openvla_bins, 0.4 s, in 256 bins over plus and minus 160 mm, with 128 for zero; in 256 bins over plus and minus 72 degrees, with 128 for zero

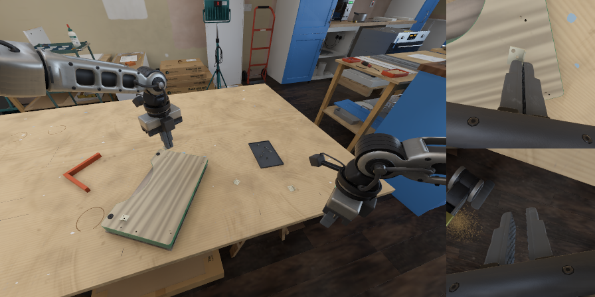R 259 173 424, -2 77 64, 68 -46 57, 14. L -181 -14 571, 0 74 67, 70 -48 53, 1. Base. Head 4 42. Camera 497, 0 -74 -67

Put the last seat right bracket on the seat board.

128 128 128 128 128 128 33 127 135 158 127 93 96 0 128 128 128 128 128
